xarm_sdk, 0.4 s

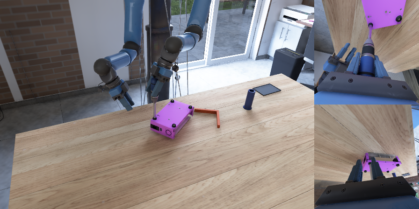R 436 -375 896, 26 43 -87, -86 50 -1, 28. L 494 -286 988, 10 -49 -87, 98 20 0, 38. Base. Camera 1356 -606 1547, -77 31 -56, 37 93 0
right.set_servo_cartesian([436.2, -375.1, 895.8, -179.5, 29.9, -119.9])
right.set_gripper_position(257)
left.set_servo_cartesian([494.1, -285.6, 988.2, 180.0, 30.0, 101.3])
left.set_gripper_position(343)
base.move(0.0, 0.0, 0.0)

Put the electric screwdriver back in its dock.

right.set_servo_cartesian([436.6, -375.3, 895.5, -179.7, 29.9, -119.9])
left.set_servo_cartesian([494.3, -285.9, 1000.2, 180.1, 29.8, 101.4])
left.set_gripper_position(254)
